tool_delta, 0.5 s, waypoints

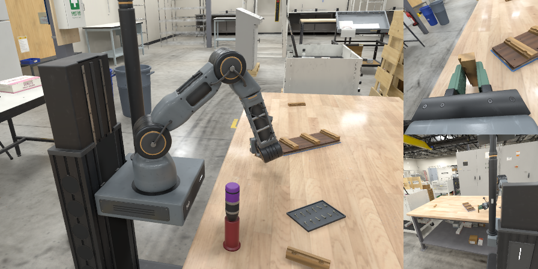R 218 527 1179, -2 26 97, 100 0 3, 24. Base. Camera 616, -1 38 92, 100 3 0

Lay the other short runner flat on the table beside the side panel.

R538508545518483469476
